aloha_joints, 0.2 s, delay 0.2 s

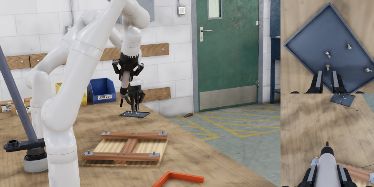R joints 4 29 -50 92 -4 42 30, 412 108 300, 0 58 -82, 95 -25 -18, 32. L joints -21 52 4 76 -1 51 109, 594 570 41, 0 4 -100, -99 -10 -1, 13. Camera -75 -1509 584, 31 93 -21, 94 -33 -5
[-0.373, 0.908, 0.064, 1.332, -0.019, 0.883, 1.895, 0.15, 0.064, 0.506, -0.869, 1.602, -0.064, 0.740, 0.516, 0.37]

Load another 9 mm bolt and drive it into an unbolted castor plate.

[-0.373, 0.925, 0.067, 1.337, -0.023, 0.863, 1.879, 0.11, 0.059, 0.505, -0.873, 1.604, -0.067, 0.739, 0.520, 0.00]
